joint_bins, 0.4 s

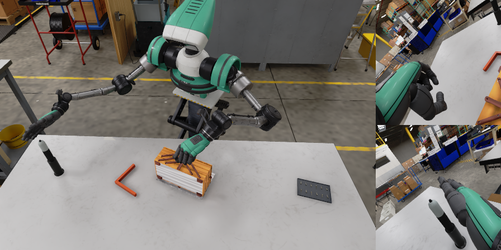R joints 55 31 -5 60 74 -42 23, 761 -339 223, 50 78 -37, 86 -49 12, 29, tips 56 104 74, 26 143 97, 4 153 102, -18 145 98, -40 123 85. L joints 54 64 -22 105 75 -64 -1, 588 296 274, 29 -9 -95, -85 44 -30, 8, tips 18 -31 107, 18 -64 108, 7 -44 74, -10 -41 66, -21 -39 59. Torso joints 206. Base. Camera 1087 646 1053, -60 -40 -69, -54 84 -1

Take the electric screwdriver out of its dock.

149 94 165 61 179 153 70 77 128 128 128 128 128 128 128 128 128 128 128 128 128 128 128 136 124 122 134 83 125 169 21 128 128 128 128 128 128 128 128 128 128 128 128 128 128 128 128 128 128 128
